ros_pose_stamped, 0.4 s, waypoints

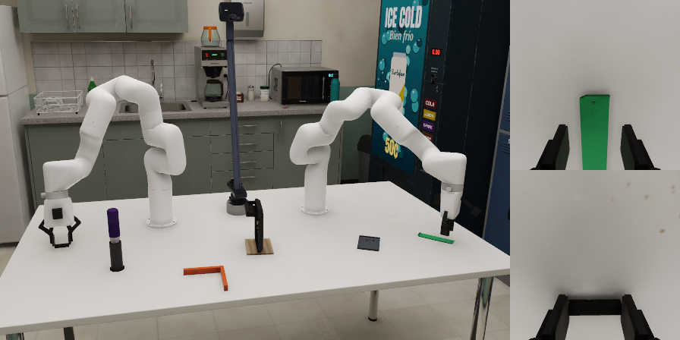R 211 -696 32, 19 2 -98, -7 100 1, 48. L 470 708 58, 0 0 -100, 68 -73 0, 48. Camera 1999 -380 785, -94 21 -28, 22 98 0
right_pose: {position: {x: 0.2112, y: -0.6963, z: 0.0323}, orientation: {x: -0.034, y: 0.995, z: 0.007, w: 0.093}}
right_gripper: {position: 0.0484}
left_pose: {position: {x: 0.4697, y: 0.7085, z: 0.0578}, orientation: {x: 0.931, y: 0.365, z: 0.001, w: 0.001}}
left_gripper: {position: 0.0484}

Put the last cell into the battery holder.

right_pose: {position: {x: 0.2672, y: -0.6031, z: 0.1375}, orientation: {x: -0.139, y: 0.988, z: 0.001, w: 0.073}}
right_gripper: {position: 0.0425}
left_pose: {position: {x: 0.4697, y: 0.7084, z: 0.0581}, orientation: {x: 0.931, y: 0.365, z: 0.001, w: 0.001}}
left_gripper: {position: 0.0489}
